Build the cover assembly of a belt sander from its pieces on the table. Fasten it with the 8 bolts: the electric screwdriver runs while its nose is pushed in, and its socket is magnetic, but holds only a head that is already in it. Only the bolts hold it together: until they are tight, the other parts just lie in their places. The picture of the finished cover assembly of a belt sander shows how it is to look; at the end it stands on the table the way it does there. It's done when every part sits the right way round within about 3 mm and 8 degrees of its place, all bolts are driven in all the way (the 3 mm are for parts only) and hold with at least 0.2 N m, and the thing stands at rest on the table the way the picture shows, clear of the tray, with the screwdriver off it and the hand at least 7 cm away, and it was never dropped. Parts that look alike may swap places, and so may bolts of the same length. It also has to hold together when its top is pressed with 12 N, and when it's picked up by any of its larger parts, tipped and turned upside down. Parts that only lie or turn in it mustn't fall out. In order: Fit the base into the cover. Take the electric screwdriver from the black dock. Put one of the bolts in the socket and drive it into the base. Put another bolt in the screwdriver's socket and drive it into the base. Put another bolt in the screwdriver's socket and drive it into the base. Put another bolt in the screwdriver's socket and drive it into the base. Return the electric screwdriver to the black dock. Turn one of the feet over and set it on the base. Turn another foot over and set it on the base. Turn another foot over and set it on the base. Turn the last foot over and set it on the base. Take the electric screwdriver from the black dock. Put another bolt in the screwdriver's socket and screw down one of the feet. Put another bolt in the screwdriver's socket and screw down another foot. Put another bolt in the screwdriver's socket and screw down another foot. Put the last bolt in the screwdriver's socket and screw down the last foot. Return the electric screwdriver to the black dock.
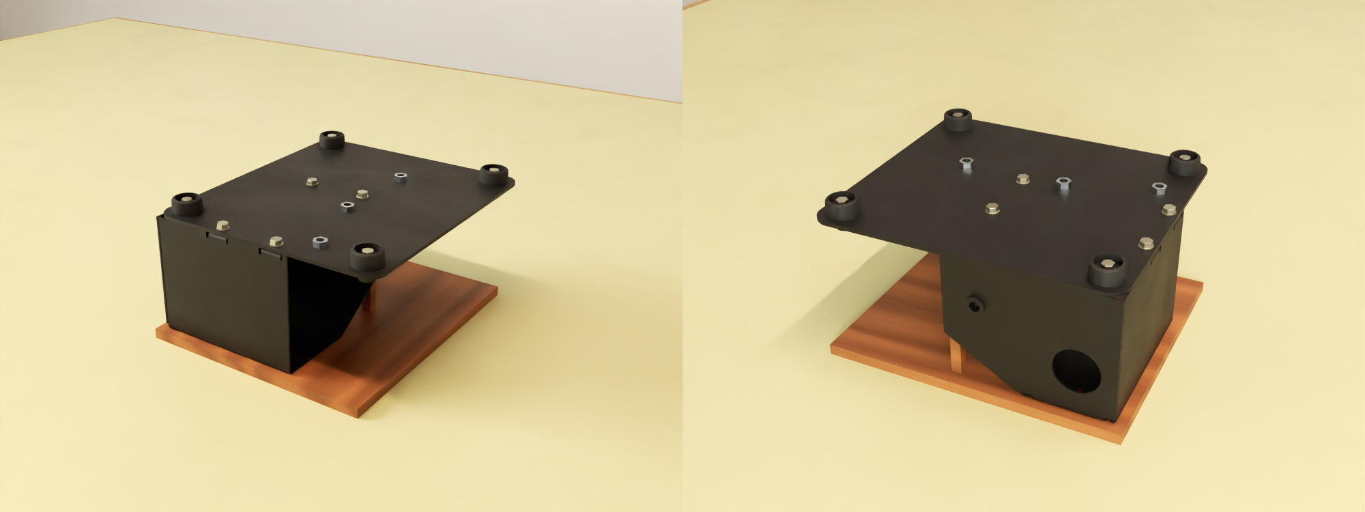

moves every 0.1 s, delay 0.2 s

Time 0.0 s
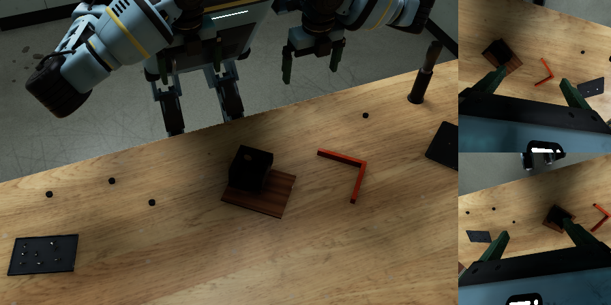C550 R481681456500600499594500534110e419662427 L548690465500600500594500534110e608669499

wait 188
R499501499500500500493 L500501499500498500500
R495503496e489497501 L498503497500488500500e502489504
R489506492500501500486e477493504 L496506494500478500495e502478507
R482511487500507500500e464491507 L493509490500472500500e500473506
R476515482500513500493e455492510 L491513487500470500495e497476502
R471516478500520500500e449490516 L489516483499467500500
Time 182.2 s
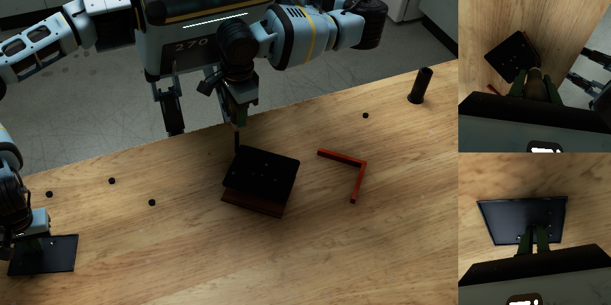C550 R388756389499600501403499476002e359685459 L506704444501600501458500591035e575661476

hold
hold
hold
hold
hold
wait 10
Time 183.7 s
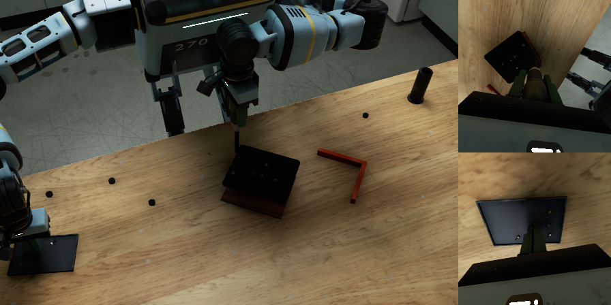C550 R387756389499600501403499476002e359685459 L506704444501600501458500591035e575661476

hold
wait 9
L500500500
L500501500
L500502500
hold
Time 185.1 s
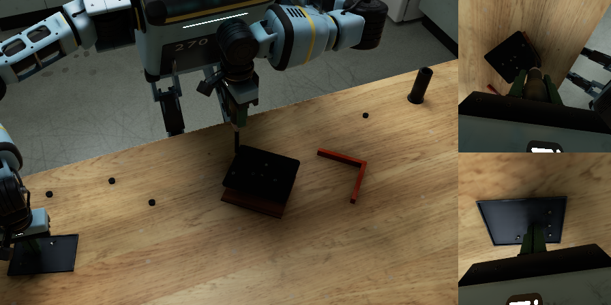C550 R387756389499600501403499476002e359685459 L506704444501600501458500591035e575661476

L500501500
L500501500
L500502500
L500502500
L500502500
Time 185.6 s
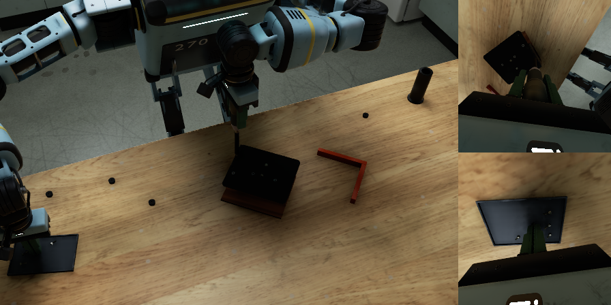C550 R387756389499600501403499476002e359685459 L506705444501600501458500591035e575662476

L500502500
L500502500
L500502500
L500502500
hold
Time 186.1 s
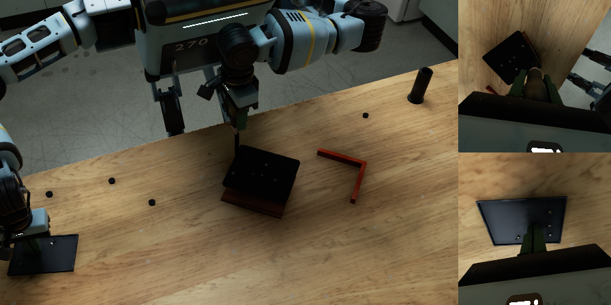C550 R387756389499600501403499476002e359685459 L506706444501600501458500591035e575662476

L500501500
L500502500
L500499500
hold
hold
hold
hold
hold
hold
L500500500
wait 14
L500501500
L500502500
L500504500
hold
L500504500
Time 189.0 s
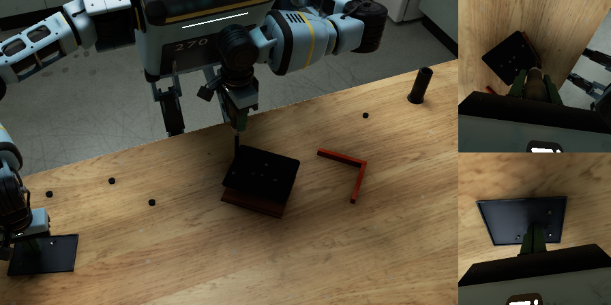C550 R387756389499600501403499476002e359685459 L506707444501600501458500591035e575663476

L500504500
L500504500
L500504500
hold
L500505500
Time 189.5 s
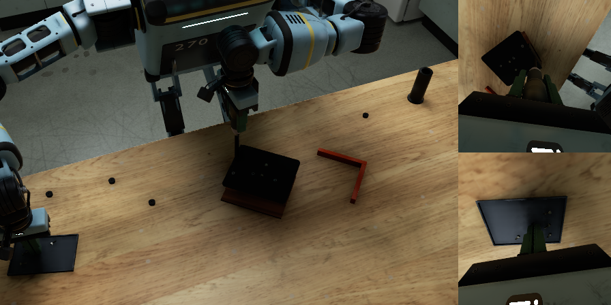C550 R387756389499600501403499476002e359685459 L506708444501600501458500591035e575663476

hold
hold
L500504500
hold
hold
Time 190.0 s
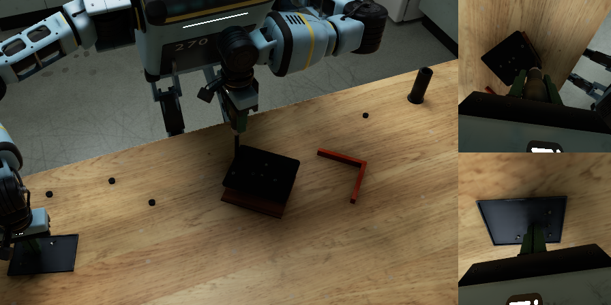C550 R387756389499600501403499476002e359685459 L506708444501600500458500591035e575664475

L500505500
hold
hold
hold
hold
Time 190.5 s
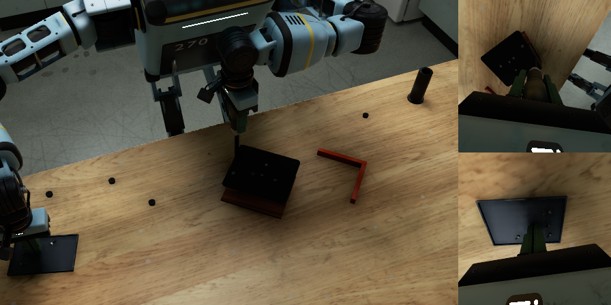C550 R387756389499600501403499476002e359685459 L506709444501600500458500591035e575664475

L500505500
hold
hold
hold
hold
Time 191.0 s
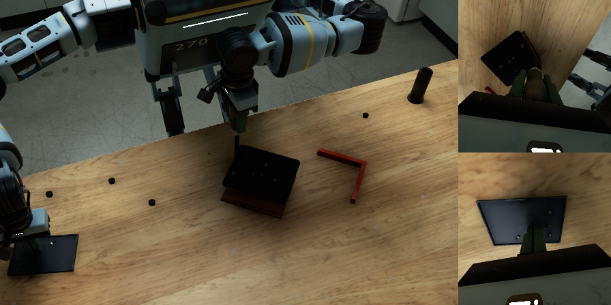C550 R387756389499600501403499476002e359685459 L506709444501600500458500591035e575664475

L500504500
hold
hold
L500505500
hold
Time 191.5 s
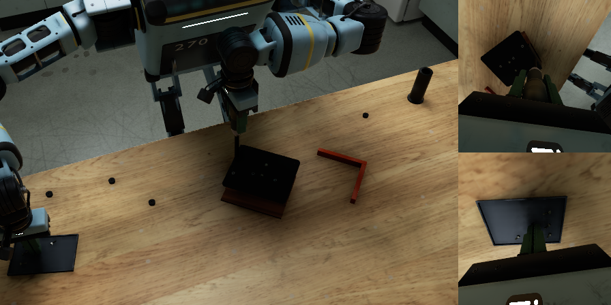C550 R387756389499600501403499476002e359685459 L506709444501600500458500591035e575664475

hold
hold
hold
hold
L500505500
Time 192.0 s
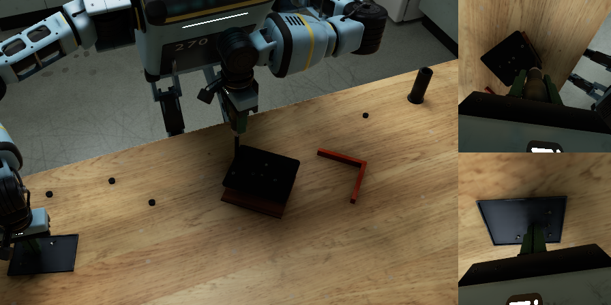C550 R387756389499600501403499476002e359685459 L506709444501600500458500591035e575664475

hold
hold
hold
hold
L500505500
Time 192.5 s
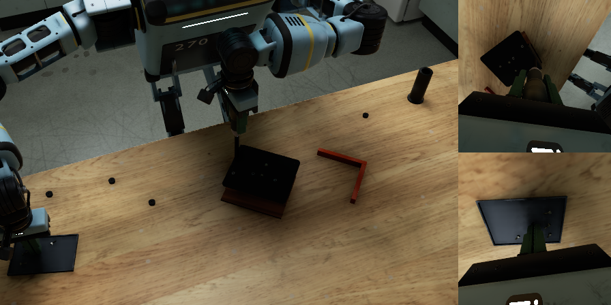C550 R387756389499600501403499476002e359685459 L506709444501600500458500591035e575664475

hold
hold
hold
hold
Le498528496
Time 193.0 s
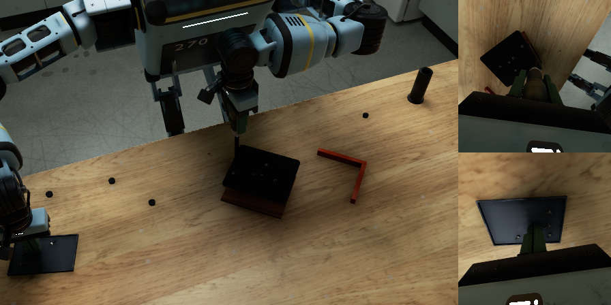C550 R387756389499600501403499476002e359685459 L506709444501600500458500591035e575664475

hold
hold
hold
hold
hold
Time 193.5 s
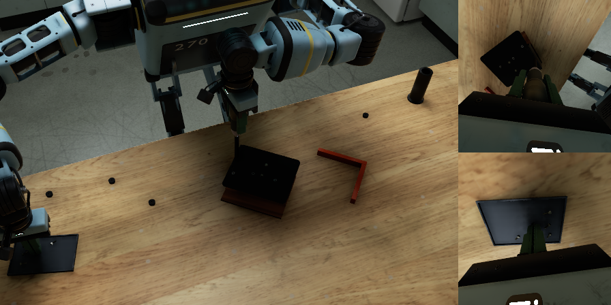C550 R387756389499600501403499476002e359685459 L506709444501600500458500591035e575671474

hold
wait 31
R500495500 L500503500
R500487500 L500501500e502495501
R507480504500499499500 L501500501500499500500e502490502
R517474511500497498500 L501499501500498500500
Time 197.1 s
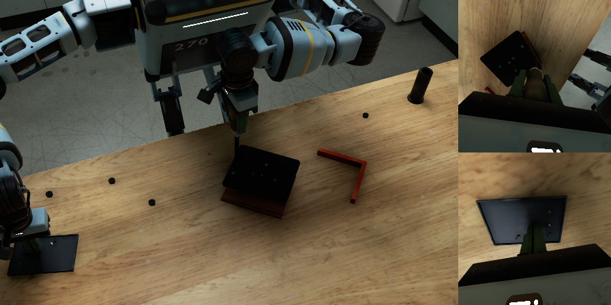C550 R387755389499600501403499476002e359685459 L506709444501600500458500591035e575670474

R528475517500492496500 L500499500500497500500e501492501
R537485524500486493500e494499507 L500499500501497500500
R543490527499482491500 L500498500
R545492527498481489500 L500496501
R547497529498479489500 L500494501
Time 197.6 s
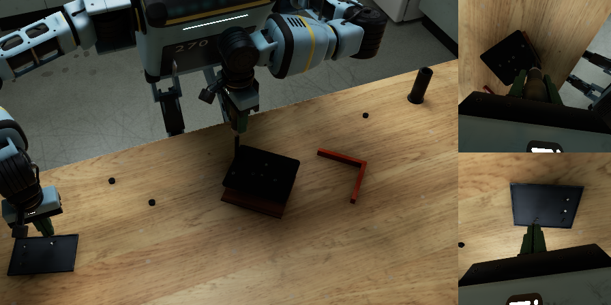C550 R399744396505600500407505464002e357682462 L506708444500600501455500589035e575666475

R546496529497478488500 L500490501
R546496529495478487500 L500492499500499500500
R547495529494478487500 L500496497500497501500
R546495528493478487500 L500500495500493505500
R547495529492477486500 L500501493500486509500
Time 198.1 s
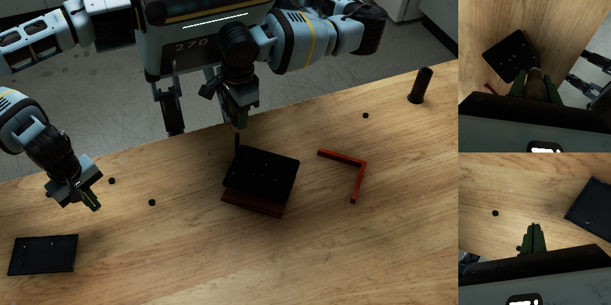C550 R424741411526597500431518430002e355681465 L506705444501600501454499589035e575664475

R547495529491478487500 L499502492501481512500
R546496529490480488500 L497504491502478514500
R546496528490481488500e508504490 L495506491504477516500
R546496527489482488500 L492508492506476516500
R542499523489484489500 L490509495507476516500
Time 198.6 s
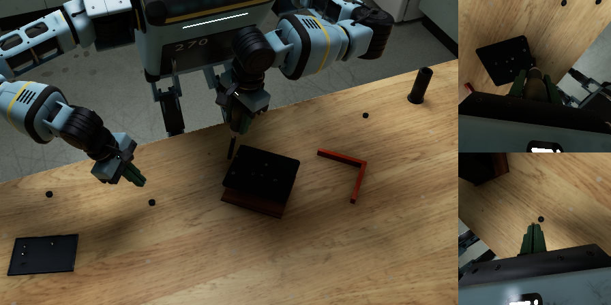C550 R450738426547588500470516406002e357684463 L505707440483598501432488572035e580669477

R535503520491486490500 L489510498509476517500
R525505512493490493500 L489506499510477517500
R516508505496496496500 L490505499511479516500
R509507502 L492504500511481514500
R504503501500500500500 L493503500511483513500
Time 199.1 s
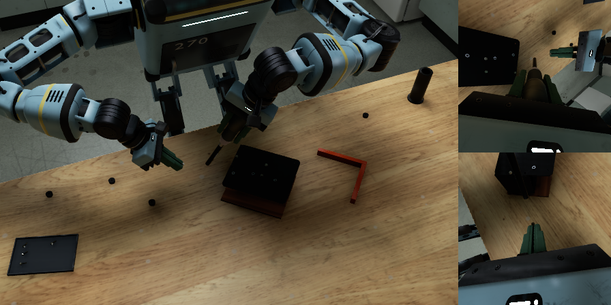C550 R471738437563578500499501400002e363689456 L500711438453588501417455532035e587681481

L494503500508488510500
L496503500504494505500
L497501500502498502500
R499500499 L499500500
hold
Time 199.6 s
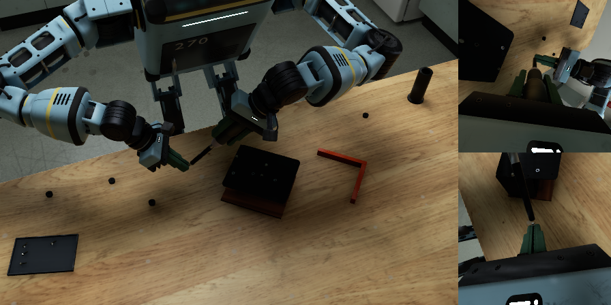C550 R474740438564577500500499400002e364691455 L496713438436577500423436501035e590689484

hold
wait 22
L499500500
L499501500
L498502500
L498502499
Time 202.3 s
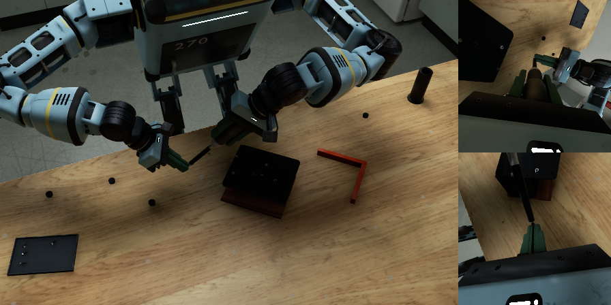C550 R474740438563577500500500400002e364691455 L496714438436577501423436501035e590690484

L499502500496504500500
L499502500489513500500
L499501500484519500500
L499501499482521500500
L499500499482521500500
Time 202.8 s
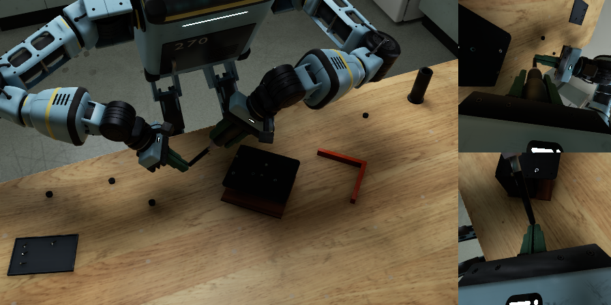C550 R474740438563577500500500400002e364691455 L495715438436577500424436508035e590691484

L499500500482520500500
L499499501482520500500
L499500501482521500500
L499501501483521500500
L500501500483521500500
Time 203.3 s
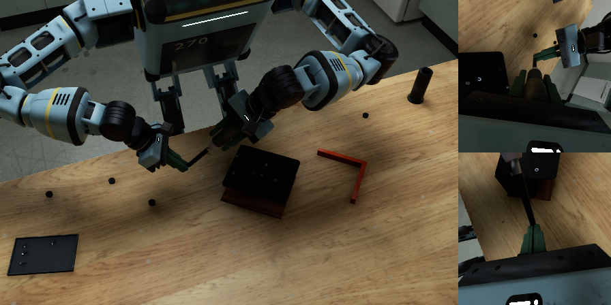C550 R474740438563577499500499400001e364691455 L494715438436577500439449560035e589693484

L500501500483521500500
L499501500483521500500
L499501500482521500500
L499500500482521500500
L499500500483521500500
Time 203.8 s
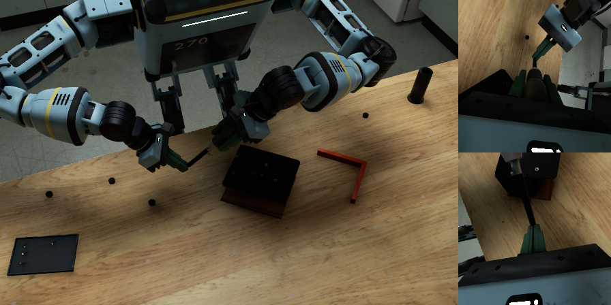C550 R474740438563578500500500400001e364691455 L494716438436577500470474592035e588695484

L499501500483521500500
L499501500482521500500
L499501500482521500500
L499501500483521500500
L499500500483521500500
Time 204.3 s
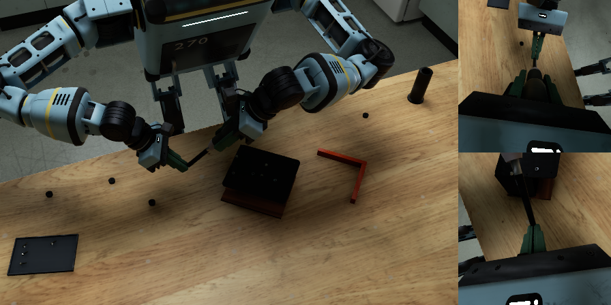C550 R473740438563578499500500400001e364691455 L494716438436577500509508599035e587696484

L499500500486516500500
L499500500494508500500
hold
L499501500500500500500
hold
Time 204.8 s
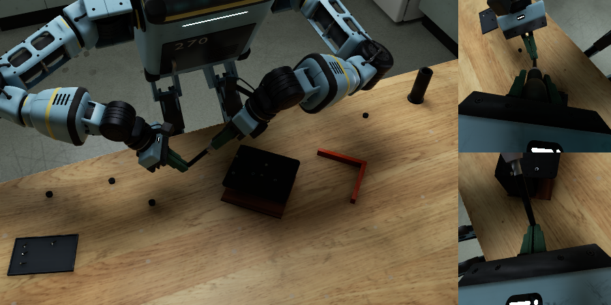C550 R474740438563578499500500400001e364691455 L494716438436577500539532587035e587697484

hold
Le495511499
Re500497498
hold
hold
hold
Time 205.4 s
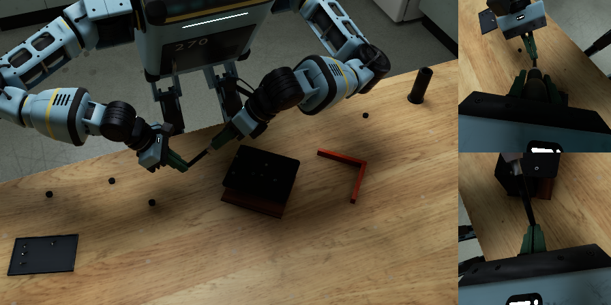C550 R473741438563578500500500400002e364691455 L494716438436577501539532586035e586700483

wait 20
R501499501500499499515
R501499501500499499510 L500499500
R500499500500500500511 L500498500
R494495500499499502500 L502497500
R486490500498498505503 L504495500501499499500
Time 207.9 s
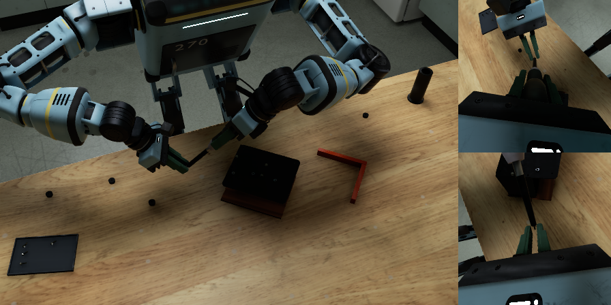C550 R474740438564577500500500400013e364690455 L494716438436577500539532586035e586700483

R471491500497496511500 L507493501504495496500
R457496501495493516503 L508491501507490492500
R449503501495491519500 L509489500510486487500
R445508500495490521503 L509487499512482484500
R443512500496489522500 L509484498512479483500
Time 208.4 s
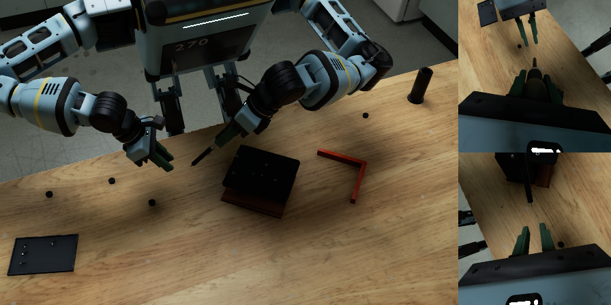C550 R462737438551586499507495400021e360685459 L497713438441581500534525591035e586696482

R443515500497489522503 L507481499511477482500
R449518502498490521500 L505479499509476482500
R456521503498491519503 L504481498507475481500
R472521503499493514500 L504486498506476482500
R486519503500496509500 L503491499504478484500e481464496
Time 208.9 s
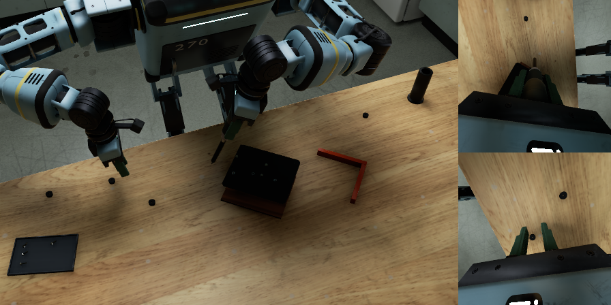C550 R432743439514599500528496404027e353681468 L501704437470595500498499600035e579677476

R495511502e502502496 L503499499502481486500
L503505499501485490500e489485498
L502509501501492494500
L500502500
L500505500500500500500
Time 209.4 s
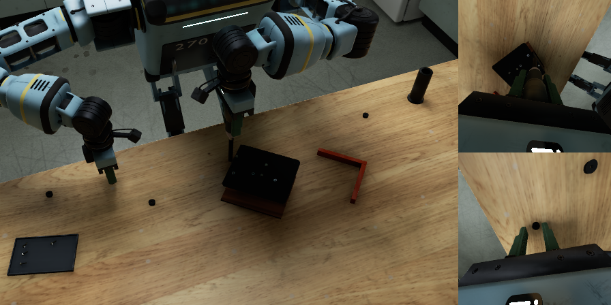C550 R424751440500600500535500406030e354682467 L503703436499600501460498592035e569664473

hold
L500499500
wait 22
L500500500
L500501500
L500501500
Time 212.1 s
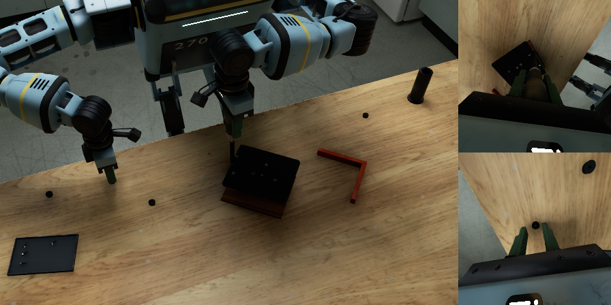C550 R424751440500600500535500406030e354681467 L503704436500600500458500591035e569663473

L500501500
L500501500
L500502500
L500502500
L500502500
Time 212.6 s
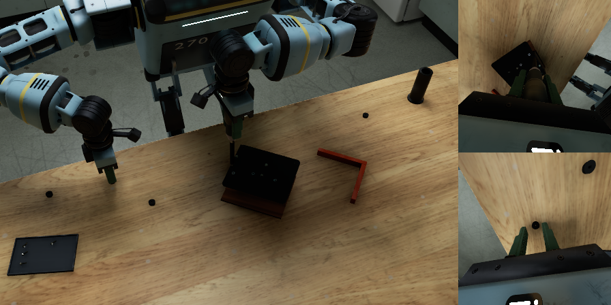C550 R424751440500600500535500406030e354681467 L503705436500600500458500591035e569663473

L500501500
L500501500
L500502500
L500502500
L500501500
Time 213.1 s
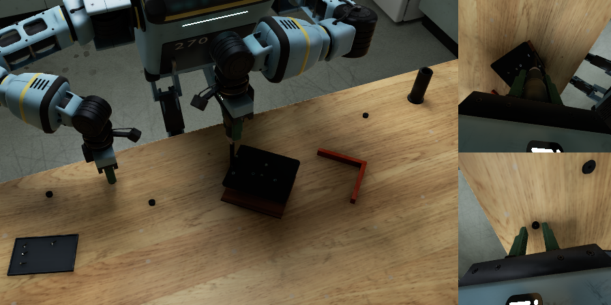C550 R424751440500600500535500406030e354681467 L503706436500600500458500591035e569664473

L500501500
L500502501
L500502501
L500499500
hold
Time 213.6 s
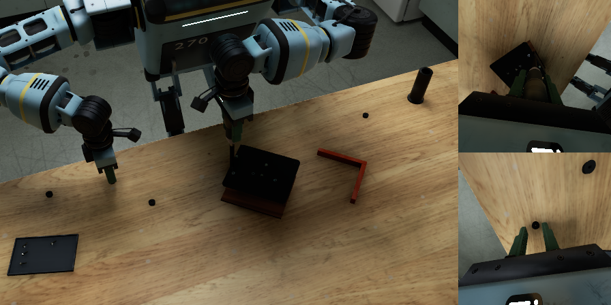C550 R424751440500600500535500406030e354681467 L503707436500600500458500591035e569665473

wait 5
L500500500
hold
hold
L500501500
hold
hold
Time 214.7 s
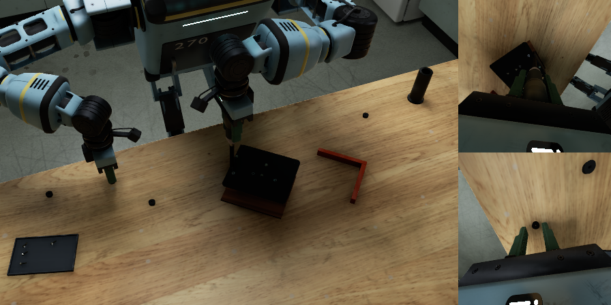C550 R424751440500600500535500406030e354681467 L503707436500600500458500591035e569665473

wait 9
L501502500
L500503500
L500504500
L500504500
hold
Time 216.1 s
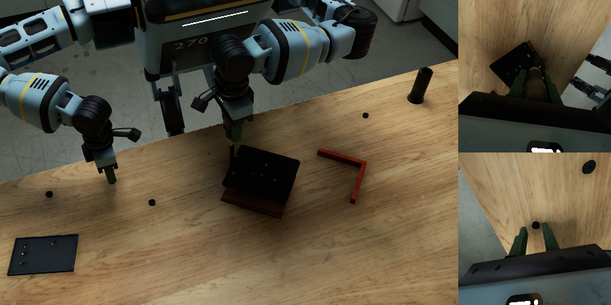C550 R425751440500600500535500406030e354681467 L503707436500600500458500591035e569665473

L500504500
hold
L500504500
L500505500
hold
